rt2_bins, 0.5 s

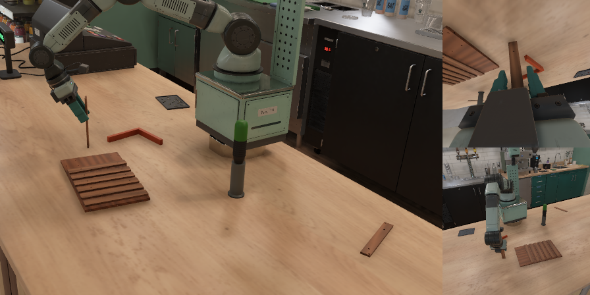R 443 -238 111, -45 20 -87, -41 -91 0, 44. Camera 1018 1282 736, -54 -73 -41, -82 57 6

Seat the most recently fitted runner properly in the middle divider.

0 122 131 138 97 63 133 135
